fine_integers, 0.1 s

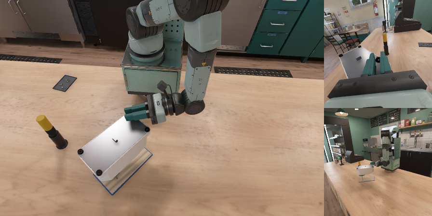R 340 -47 225, 23 -96 -14, -97 -24 0, 17. Camera 726 97 756, -62 -5 -78, -8 100 1
33955,-4732,22532,14994,-11746,13005,1690

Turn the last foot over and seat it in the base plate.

33948,-4813,22019,14992,-11746,13002,1111
